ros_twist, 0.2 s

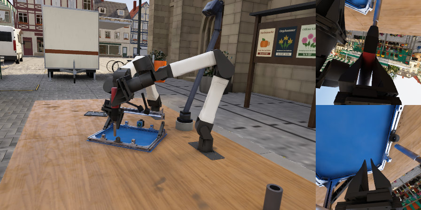R 398 50 57, 30 16 -94, 44 85 28, 13. L 432 134 189, 83 -37 -43, 41 91 0, 31. Camera 655 1112 408, -39 -90 -21, -92 39 5

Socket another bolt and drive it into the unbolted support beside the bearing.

right_twist: {linear: {x: 0.000, y: 0.000, z: 0.000}, angular: {x: 0.00, y: 0.00, z: 0.00}}
right_gripper: {position: 0.013}
left_twist: {linear: {x: 0.001, y: -0.001, z: 0.034}, angular: {x: 0.01, y: 0.02, z: 0.00}}
left_gripper: {position: 0.021}
